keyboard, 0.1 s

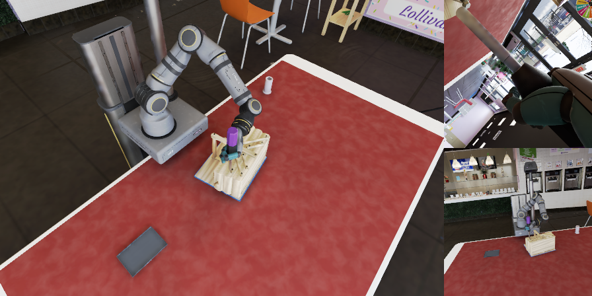R -5 681 494, -88 11 -46, 47 9 -88, 0, tips 31 55 85, 16 28 62, 5 28 61. Base. Camera 946, 1 79 61, 100 -1 0

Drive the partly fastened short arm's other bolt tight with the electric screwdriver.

> a1 r1
